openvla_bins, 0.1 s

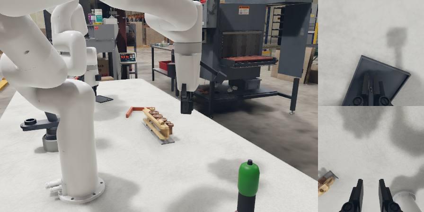R 83 -6 787, 2 96 29, -27 28 -92, 26. L -414 -83 1688, 1 96 29, 35 -27 89, 6. Camera 1201, -1 -96 -29

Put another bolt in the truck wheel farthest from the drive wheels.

128 128 128 128 128 128 74 132 118 120 123 141 132 10
